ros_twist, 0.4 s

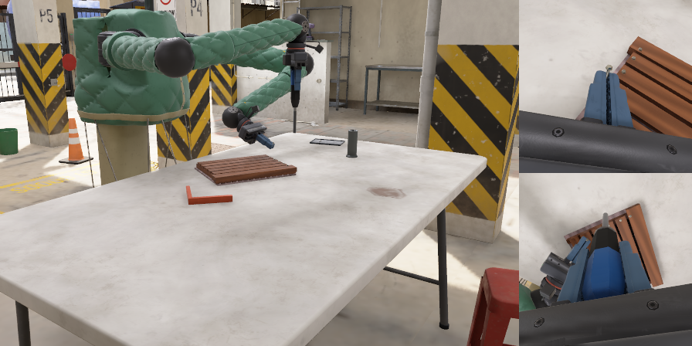R 752 -75 307, 0 0 -100, 65 -76 0, 31. L 649 -65 80, 88 -19 -43, -22 -98 -2, 2. Base. Camera 1388 -1718 470, -41 87 -27, 90 43 0

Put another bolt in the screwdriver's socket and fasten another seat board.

right_twist: {linear: {x: 0.013, y: -0.003, z: 0.014}, angular: {x: 0.00, y: 0.00, z: 0.00}}
right_gripper: {position: 0.000}
left_twist: {linear: {x: 0.185, y: -0.027, z: 0.059}, angular: {x: -0.12, y: -0.60, z: 0.47}}
left_gripper: {position: 0.000}
cmd_vel: {linear: {x: 0.000, y: 0.000}, angular: {z: 0.000}}
